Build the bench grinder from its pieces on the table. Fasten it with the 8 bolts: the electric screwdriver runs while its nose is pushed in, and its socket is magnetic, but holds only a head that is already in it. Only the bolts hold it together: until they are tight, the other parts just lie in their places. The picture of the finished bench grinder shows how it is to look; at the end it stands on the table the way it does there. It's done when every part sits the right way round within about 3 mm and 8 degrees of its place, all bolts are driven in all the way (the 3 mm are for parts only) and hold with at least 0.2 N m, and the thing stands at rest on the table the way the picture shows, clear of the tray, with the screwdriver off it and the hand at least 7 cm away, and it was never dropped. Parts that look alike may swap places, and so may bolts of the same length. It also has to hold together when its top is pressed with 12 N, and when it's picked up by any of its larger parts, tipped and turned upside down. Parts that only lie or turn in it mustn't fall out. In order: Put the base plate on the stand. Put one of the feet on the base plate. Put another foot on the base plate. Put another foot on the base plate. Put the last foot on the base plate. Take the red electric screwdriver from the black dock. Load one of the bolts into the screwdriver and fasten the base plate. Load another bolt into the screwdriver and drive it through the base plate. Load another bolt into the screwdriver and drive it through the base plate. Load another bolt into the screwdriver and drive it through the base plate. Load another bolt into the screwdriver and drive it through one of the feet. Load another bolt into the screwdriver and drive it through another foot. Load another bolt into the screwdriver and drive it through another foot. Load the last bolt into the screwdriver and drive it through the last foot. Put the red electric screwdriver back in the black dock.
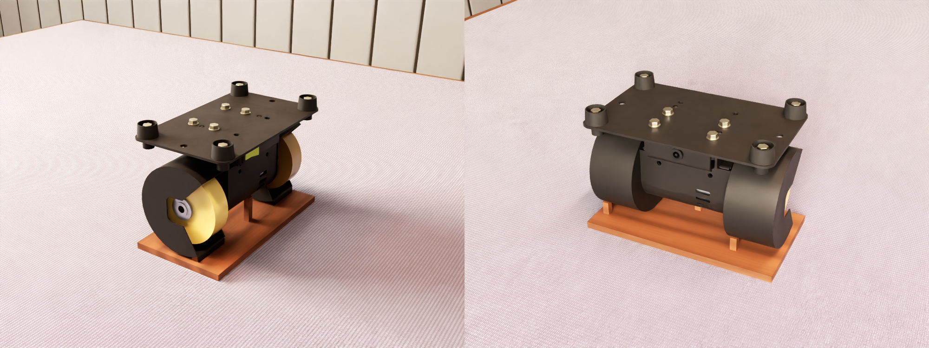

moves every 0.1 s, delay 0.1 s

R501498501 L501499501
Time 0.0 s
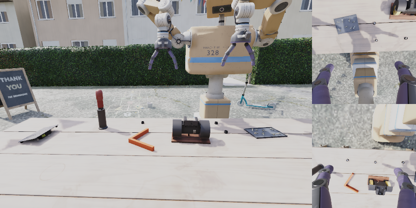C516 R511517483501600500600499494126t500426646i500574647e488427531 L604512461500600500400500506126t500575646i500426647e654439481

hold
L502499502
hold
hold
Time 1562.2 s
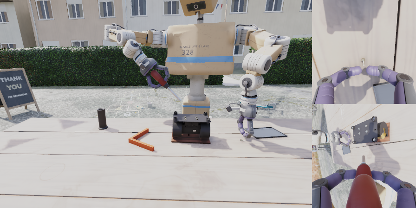C516 R510536449567572480431570519023t500479630i500519630e438469512 L594586409500600500509500600008t500513630i500488631e632496440

hold
hold
L502498502
hold
hold
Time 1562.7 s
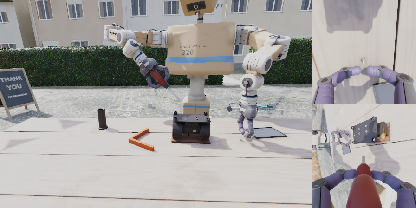C516 R510536449567572480431570519023t500479630i500519630e438469512 L594586409500600500509500600008t500513629i500488631e633496440

hold
hold
hold
hold
hold
hold
hold
hold
hold
hold
hold
hold
hold
hold
hold
hold
hold
hold
hold
hold
hold
hold
hold
hold
hold
hold
hold
hold
Rt500514493
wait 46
L501502501
L502506501
L502508501
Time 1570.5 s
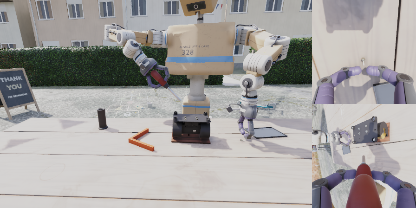C516 R510536449567572480431570519023t500479630i500519630e438469512 L594588409500600500509500600008t500513629i500488631e632497440

L502508501
L502507502500501501500
L502506502
L502506502
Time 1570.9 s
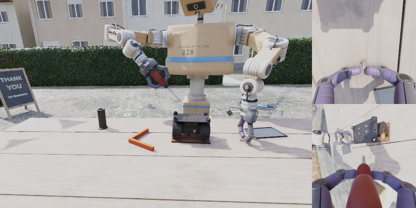C516 R510536449567572480431570519023t500479630i500519630e438469512 L595592409500600500509500600008t500513629i500488631e632499441

L501505502
L501505502
L501507502
L501509502t500501501
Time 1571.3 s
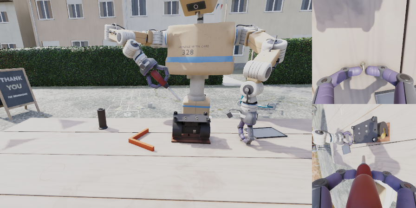C516 R510536450567572480431570519023t500479630i500519630e438469512 L595593409499600500510500600008t500513628i500488629e631500441

L501511502t500499502i500500502
L501511502t500498501i500503500
Lt500493498i500511496
Lt500489496i500517491
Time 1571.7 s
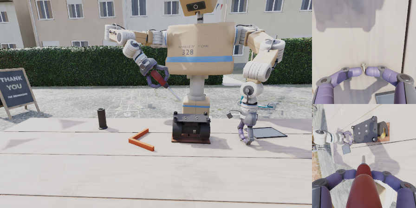C516 R510536450567572480431570519023t500479630i500519630e439469512 L595594409499600500510500600002t500510625i500491626e630500442

Li500515493
L502508503
hold
hold
hold
